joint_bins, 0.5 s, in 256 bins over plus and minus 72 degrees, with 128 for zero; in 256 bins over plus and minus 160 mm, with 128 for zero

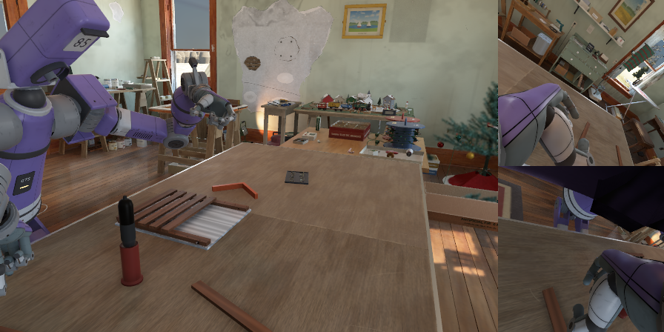R joints 122 70 -88 102 123 -97 -103, 404 -294 870, 5 -2 -100, -72 69 -5, 22, tips 17 21 106, 16 73 108, 7 43 74, -10 40 66. L joints 80 58 -13 120 81 -67 93, 536 163 1092, 17 -92 -35, -94 -26 22, 23, tips 17 -21 106, 17 -73 107, 6 -44 74, -10 -40 66. Torso joints 307. Base. Camera 960 -598 1237, -36 88 -29, 92 39 2

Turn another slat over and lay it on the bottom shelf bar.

125 125 130 113 131 142 148 59 128 128 128 128 128 128 128 128 128 128 128 128 128 128 128 128 128 128 128 61 128 128 128 128 128 128 128 128 128 128 128 128 128 128 128 128
